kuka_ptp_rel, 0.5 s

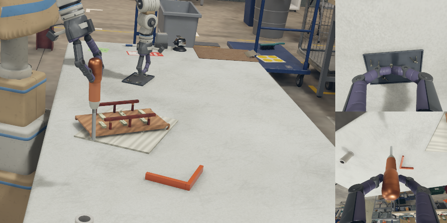R joints 119 50 -118 51 -70 16 6, 541 -547 313, 42 -1 -91, 4 100 1, 29, tips 0 -24 145, 0 22 146. L joints 89 44 -126 84 -53 2 -145, 395 391 26, 0 0 -100, -10 -99 0, 0, tips 0 7 129, 0 -6 129. Torso joints 523. Base. Camera 1027 -1787 739, -21 91 -36, 96 26 9

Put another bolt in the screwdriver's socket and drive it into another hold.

R: PTP_REL {A1 -1.11, A2 6.09, A3 9.23, A4 20.89, A5 -1.42, A6 -4.14, A7 12.15}
R: GRIP(14.3)
L: PTP_REL {A1 -4.18, A2 -0.89, A3 11.50, A4 1.73, A5 -8.06, A6 -4.51, A7 47.85}
